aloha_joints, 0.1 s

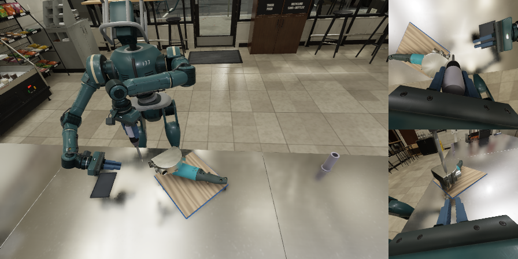R joints 37 37 -39 75 -66 71 -82, 510 -129 906, 3 92 -39, 100 -3 2, 12. L joints 101 7 -87 70 -81 98 29, 503 -11 1094, 0 -1 -100, -58 -82 0, 38. Torso joints 418. Base. Camera 1115 197 1618, -74 7 -67, 14 99 -6
[1.771, 0.126, -1.511, 1.223, -1.414, 1.709, 0.501, 0.34, 0.646, 0.646, -0.672, 1.316, -1.144, 1.233, -1.434, 0.11, 0.418, 0.000, 0.000, 0.000]

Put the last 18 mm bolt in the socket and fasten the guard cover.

[1.749, 0.220, -1.519, 1.334, -1.422, 1.694, 0.514, 0.00, 0.645, 0.646, -0.672, 1.317, -1.144, 1.232, -1.434, 0.11, 0.418, 0.000, 0.000, 0.000]
